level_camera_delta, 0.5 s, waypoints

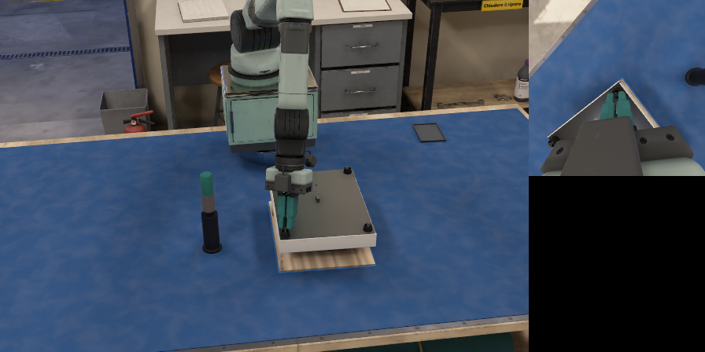R 26 905 1284, -6 93 -36, -91 9 40, 8. Camera 1024, -1 52 85, 100 3 0

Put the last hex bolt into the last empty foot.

R500504500500500500498
